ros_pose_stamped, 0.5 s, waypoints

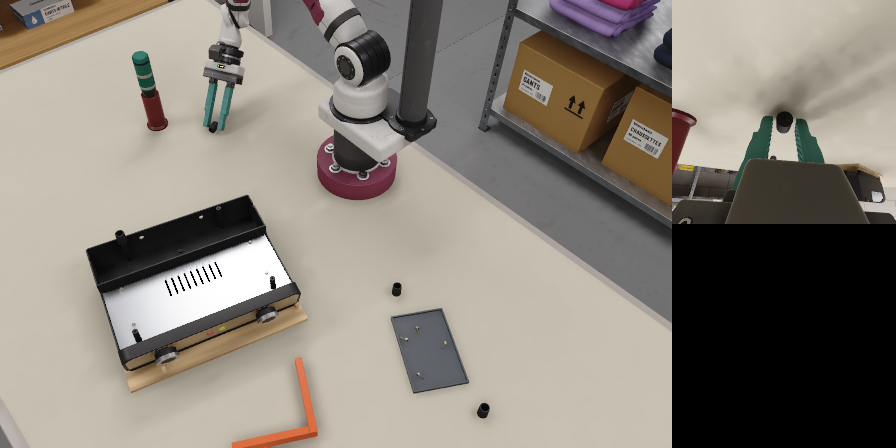R 151 -316 17, 57 33 -75, -49 87 0, 24. Camera 692 695 970, -44 -48 -76, -75 66 1
pose: {position: {x: 0.1512, y: -0.3158, z: 0.0165}, orientation: {x: -0.240, y: 0.904, z: 0.090, w: 0.341}}
gripper: {position: 0.0239}

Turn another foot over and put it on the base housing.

pose: {position: {x: 0.1533, y: -0.3122, z: 0.0192}, orientation: {x: -0.256, y: 0.966, z: 0.015, w: 0.040}}
